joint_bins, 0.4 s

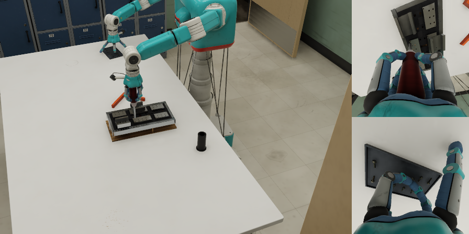R joints 46 42 -50 81 -119 86 138, 495 -279 13, 0 0 -100, 14 99 0, 0, tips 0 -5 111, 88 0 115, 0 4 111, -90 0 114. L joints 91 74 -108 61 -62 73 -61, 524 545 210, 2 -1 -100, 50 -86 2, 26, tips 0 21 122, 20 0 122, 0 -19 122, -19 0 122. Torso joints 453. Base. Camera 754 2011 1233, -22 -76 -61, -96 28 1

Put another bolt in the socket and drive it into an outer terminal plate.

128 128 128 128 128 128 128 0 128 127 129 125 128 129 128 130 130 130 128 130 128 128 128 128 128 128 128 23 128 128 127 128 128 128 128 128 127 128 128 128 128 128 128 128
